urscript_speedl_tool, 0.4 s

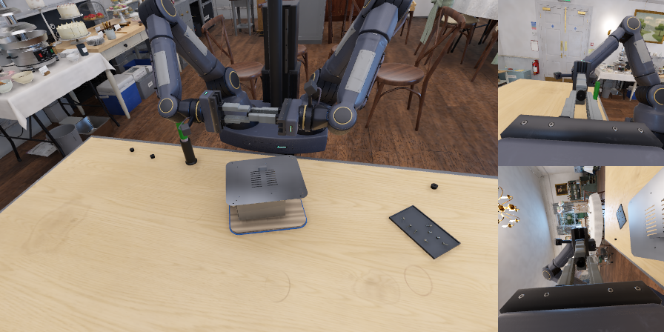R -39 359 620, 97 0 -26, 0 100 0, 22. L -16 358 614, -97 0 26, 26 0 97, 18. Camera 657, -6 66 75, 100 8 0

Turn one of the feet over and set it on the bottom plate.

speedl(in_tool([0.000, -0.001, 0.001, 0.00, 0.00, 0.00]), a=5) # right
rq_move(229) # right
speedl(in_tool([0.001, 0.000, 0.000, 0.00, 0.00, 0.00]), a=5) # left
rq_move(185) # left
